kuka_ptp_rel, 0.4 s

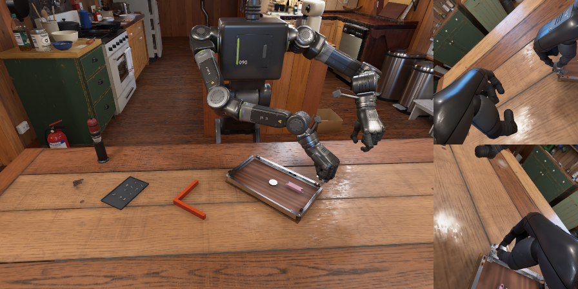R joints 57 -9 -66 56 36 -50 20, 539 198 79, 4 10 -99, 74 66 10, 0, tips 15 36 124, 16 54 126, 6 45 65, -10 42 57, -22 42 52. L joints 33 61 -33 113 46 -71 37, 475 330 162, 0 0 -100, -100 1 0, 19, tips 17 -23 106, 17 -71 107, 6 -44 74, -10 -40 66, -21 -39 59. Torso joints 320. Base. Camera 1195 -221 658, -84 5 -54, 6 100 0

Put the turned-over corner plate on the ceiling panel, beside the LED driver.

R: PTP_REL {A1 -0.07, A2 -0.21, A3 -0.09, A4 -0.48, A5 -0.03, A6 0.33, A7 -0.09}
R: GRIP(0.1)
L: PTP_REL {A1 -0.05, A2 0.04, A3 0.02, A4 -0.02, A5 0.03, A6 0.07, A7 -0.02}
